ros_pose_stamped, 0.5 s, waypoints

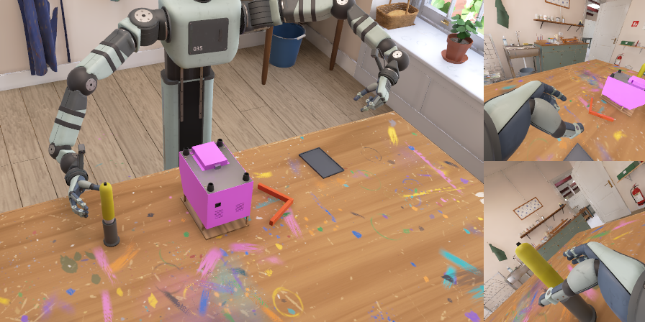R 593 -486 147, 76 64 1, 64 -76 2, 81, tips 13 -8 104, 17 85 106, 3 87 105, -11 87 103. L 550 376 290, -16 -77 -61, -98 20 0, 34, tips 12 -7 104, 12 -71 105, 6 -36 63, -8 -34 55. Base. Camera 1753 -579 1218, -71 32 -63, 37 93 7
right_pose: {position: {x: 0.5927, y: -0.4862, z: 0.1468}, orientation: {x: -0.658, y: -0.246, z: -0.670, w: 0.239}}
right_gripper: {position: 0.0806}
right_thumb: {thumb_x: 0.0126, thumb_y: -0.0084, thumb_z: 0.1038}
right_index: {index_x: 0.0175, index_y: 0.0849, index_z: 0.1056}
right_middle: {middle_x: 0.0031, middle_y: 0.0866, middle_z: 0.1054}
right_ring: {ring_x: -0.0107, ring_y: 0.0868, ring_z: 0.1026}
left_pose: {position: {x: 0.5505, y: 0.3763, z: 0.2895}, orientation: {x: 0.567, y: -0.697, z: 0.278, w: 0.341}}
left_gripper: {position: 0.0341}
left_thumb: {thumb_x: 0.0124, thumb_y: -0.0072, thumb_z: 0.1041}
left_index: {index_x: 0.0124, index_y: -0.0715, index_z: 0.1053}
left_middle: {middle_x: 0.0055, middle_y: -0.0363, middle_z: 0.0626}
left_ring: {ring_x: -0.0083, ring_y: -0.0340, ring_z: 0.0553}
base: {forward: 0.0000, left: 0.0000, turn_left: 0.000}

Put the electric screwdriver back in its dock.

right_pose: {position: {x: 0.5843, y: -0.4928, z: 0.1470}, orientation: {x: -0.657, y: -0.247, z: -0.671, w: 0.240}}
right_thumb: {thumb_x: 0.0124, thumb_y: -0.0084, thumb_z: 0.1038}
right_index: {index_x: 0.0174, index_y: 0.0860, index_z: 0.1053}
right_middle: {middle_x: 0.0032, middle_y: 0.0859, middle_z: 0.1054}
right_ring: {ring_x: -0.0107, ring_y: 0.0862, ring_z: 0.1025}
left_pose: {position: {x: 0.5508, y: 0.3764, z: 0.2895}, orientation: {x: 0.567, y: -0.697, z: 0.278, w: 0.341}}
left_gripper: {position: 0.0339}
left_thumb: {thumb_x: 0.0123, thumb_y: -0.0074, thumb_z: 0.1041}
left_index: {index_x: 0.0124, index_y: -0.0717, index_z: 0.1054}
left_middle: {middle_x: 0.0055, middle_y: -0.0363, middle_z: 0.0623}
left_ring: {ring_x: -0.0083, ring_y: -0.0340, ring_z: 0.0554}
base: {forward: 0.0000, left: 0.0001, turn_left: 0.000}
